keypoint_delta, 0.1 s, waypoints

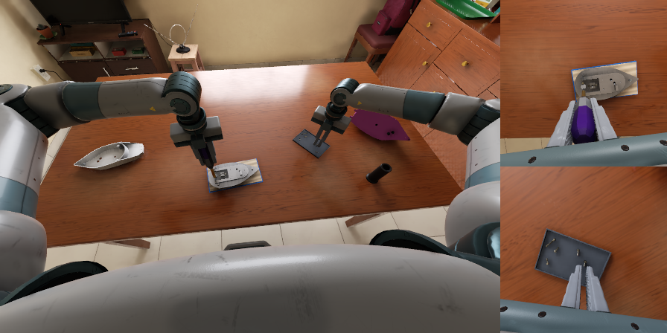R 303 639 494, -1 100 -1, 83 1 -55, 9. L -142 512 324, 0 100 -1, 97 0 23, 29. Base. Camera 676, 0 86 50, 100 0 0

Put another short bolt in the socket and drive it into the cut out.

R500507499497499504505499499 L500499500491499498510499502 B500500500
